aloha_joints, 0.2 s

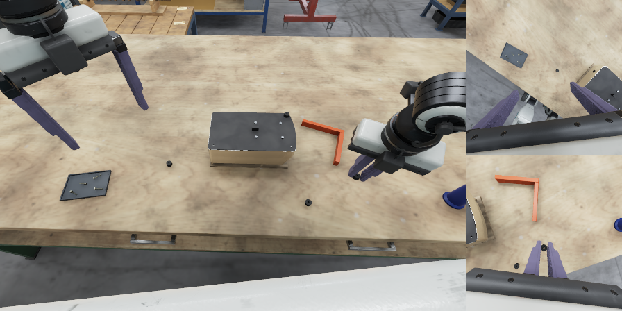R joints 105 74 -116 132 -108 79 93, 370 -328 845, 17 -13 -98, -54 -84 1, 15. L joints 110 45 -95 104 -75 95 -81, 441 199 997, 1 -1 -100, 64 -77 1, 128. Torso joints 320. Base. Head -5 55. Camera 142 -7 1278, 58 -5 -82, -9 -100 0
[1.913, 0.789, -1.650, 1.822, -1.303, 1.664, -1.409, 1.00, 1.824, 1.287, -2.031, 2.307, -1.884, 1.386, 1.632, 0.12, 0.320, 0.000, 0.000, 0.000, -0.091, 0.953]

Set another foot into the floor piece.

[1.913, 0.790, -1.650, 1.822, -1.303, 1.664, -1.410, 1.00, 1.828, 1.165, -1.978, 2.246, -1.805, 1.339, 1.423, 0.08, 0.320, 0.000, 0.000, 0.000, -0.091, 0.953]
